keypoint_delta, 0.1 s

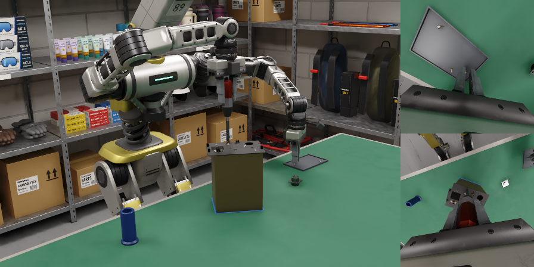R 69 330 1414, 0 100 -1, 81 0 59, 33. L 332 630 1668, 0 100 0, -44 0 -90, 10. Base. Camera 1420, -1 30 95, 100 4 0

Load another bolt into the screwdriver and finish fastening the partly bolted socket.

R499499498508500507492500496 L500500500 B500500500
